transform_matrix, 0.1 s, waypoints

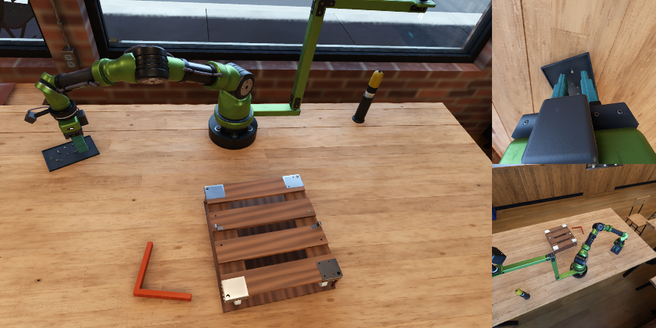R 71 -483 30, -2 6 -100, 93 36 1, 28. Camera 837 -120 778, -66 14 -74, 12 99 8
matrix: -0.357 0.934 -0.016 0.071 0.932 0.357 0.061 -0.483 0.063 0.007 -0.998 0.030; gripper: 0.028

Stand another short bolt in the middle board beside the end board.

matrix: -0.369 0.929 -0.020 0.071 0.927 0.370 0.060 -0.483 0.064 0.004 -0.998 0.028; gripper: 0.014
